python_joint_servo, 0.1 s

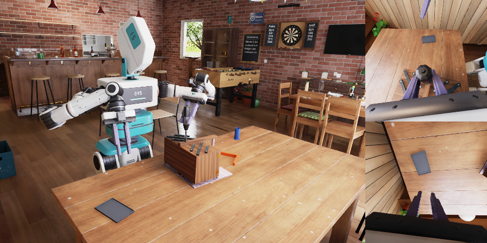R joints 78 54 -55 109 -112 104 -123, 529 -299 1030, 42 -9 -91, 20 98 0, 30. L joints 84 50 -60 110 -76 81 167, 450 101 1069, 15 -55 -82, -97 -26 0, 34. Torso joints 337. Base. Camera 1385 -744 1457, -72 63 -30, 65 76 4
right.servo_j([1.361, 0.937, -0.962, 1.898, -1.955, 1.812, -2.147])
right.gripper.move(0.030)
left.servo_j([1.469, 0.877, -1.043, 1.926, -1.325, 1.421, 2.912])
left.gripper.move(0.034)
torso.move(0.337)
base.move(0.000, 0.000, 0.000)

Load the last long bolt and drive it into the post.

right.servo_j([1.361, 0.935, -0.963, 1.895, -1.955, 1.811, -2.149])
left.servo_j([1.462, 0.878, -1.047, 1.930, -1.334, 1.414, 2.909])
left.gripper.move(0.024)
